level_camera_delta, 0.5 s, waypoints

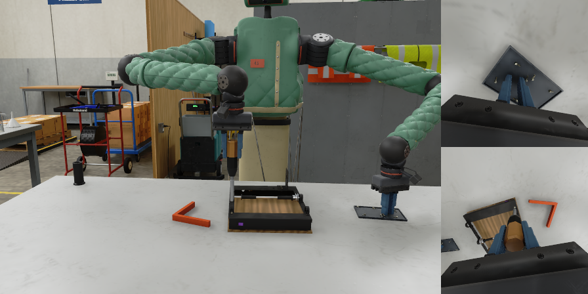R 34 240 1015, 0 100 3, -99 0 10, 31. L 556 460 1118, 0 100 0, -97 0 -26, 14. Camera 475, 0 21 98, 100 0 0

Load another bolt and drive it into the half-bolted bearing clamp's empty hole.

R500499500500500500490 L499501500500500500496
